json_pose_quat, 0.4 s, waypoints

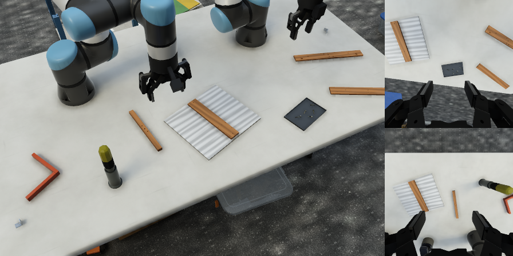R 530 -188 337, 0 1 -100, 0 -100 -1, 85. L 467 323 340, 1 -1 -100, -14 99 -1, 63. Camera 1210 -422 1073, -56 26 -78, 43 90 -1
{"right": {"position": [0.530, -0.188, 0.337], "rotation": [0.003, -1.000, 0.000, -0.002], "gripper": 0.085}, "left": {"position": [0.467, 0.323, 0.340], "rotation": [0.003, -0.072, 0.997, -0.006], "gripper": 0.063}}

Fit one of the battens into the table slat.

{"left": {"position": [0.413, 0.435, 0.254], "rotation": [0.005, -0.271, 0.962, -0.008], "gripper": 0.051}}
